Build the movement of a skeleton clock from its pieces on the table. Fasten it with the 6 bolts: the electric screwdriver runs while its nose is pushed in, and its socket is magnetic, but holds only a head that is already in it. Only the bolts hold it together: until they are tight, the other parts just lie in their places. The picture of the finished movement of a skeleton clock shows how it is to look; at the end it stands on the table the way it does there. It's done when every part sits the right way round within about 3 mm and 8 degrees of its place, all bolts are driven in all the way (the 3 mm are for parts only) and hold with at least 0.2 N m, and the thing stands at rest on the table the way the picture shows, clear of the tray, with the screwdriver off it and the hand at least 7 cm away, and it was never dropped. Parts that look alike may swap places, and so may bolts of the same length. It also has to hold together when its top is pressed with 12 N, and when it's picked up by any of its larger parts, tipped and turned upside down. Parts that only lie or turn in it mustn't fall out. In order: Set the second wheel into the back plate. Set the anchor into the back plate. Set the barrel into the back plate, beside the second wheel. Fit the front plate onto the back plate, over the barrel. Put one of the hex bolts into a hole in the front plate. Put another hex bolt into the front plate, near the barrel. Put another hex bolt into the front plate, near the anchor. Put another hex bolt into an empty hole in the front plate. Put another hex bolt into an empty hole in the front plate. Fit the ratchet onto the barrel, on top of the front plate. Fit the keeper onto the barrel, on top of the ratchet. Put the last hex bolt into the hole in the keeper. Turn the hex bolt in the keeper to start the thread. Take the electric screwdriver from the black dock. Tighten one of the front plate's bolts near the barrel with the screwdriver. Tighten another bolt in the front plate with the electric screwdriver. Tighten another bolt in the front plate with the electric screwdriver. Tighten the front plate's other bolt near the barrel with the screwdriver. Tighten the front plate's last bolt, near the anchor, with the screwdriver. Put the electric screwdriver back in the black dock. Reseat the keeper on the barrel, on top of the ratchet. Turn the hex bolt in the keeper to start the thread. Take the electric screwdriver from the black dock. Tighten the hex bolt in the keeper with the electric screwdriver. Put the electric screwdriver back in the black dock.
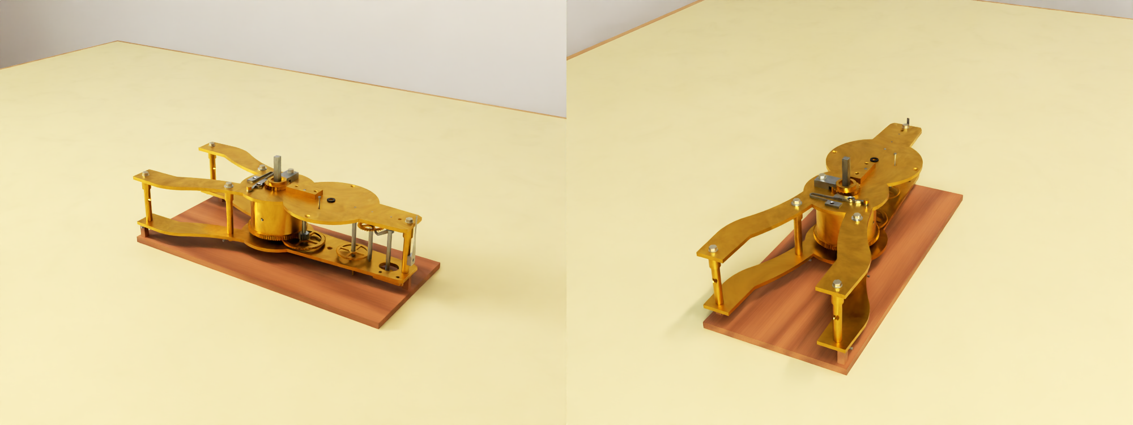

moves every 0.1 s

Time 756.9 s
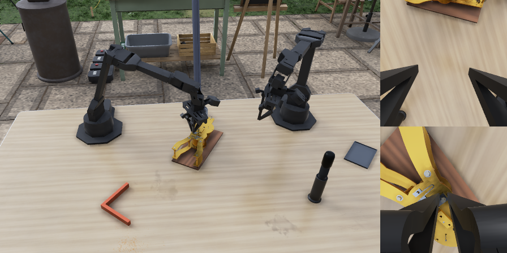C537 R500708516497600498470501595015 L564675499475597507529501596066

R503490500499533497500
R504489500499500497500
R504488500500469498500
R504488499500446498500
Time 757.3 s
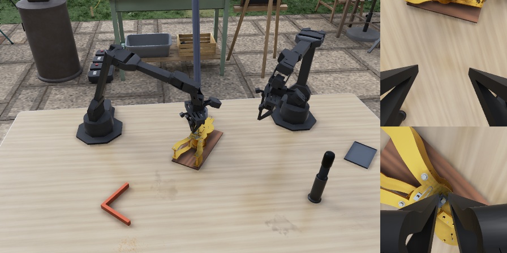C537 R500708516497600498467501594012 L564675499475597507529501596066

R504488499501434498500
R504488499501430498500
R504488499501430498500
R504488499500430498500
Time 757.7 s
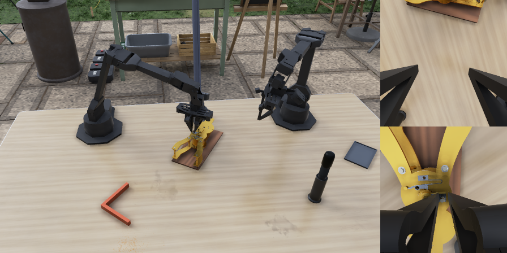C537 R500708516497600498409498541012 L564675499475597507529501596066

R504488499500431498500
R504488499500430498500
R503488499500430499500
R503488499500430499500
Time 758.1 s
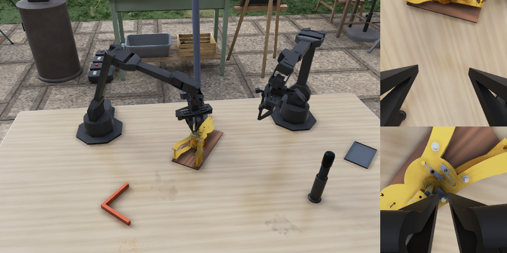C537 R500708516497600498404497471012 L564675499475597507529501596066

R503488499500430499500
R503488500501430499500
R504489500501430499500
R504489500501430498500
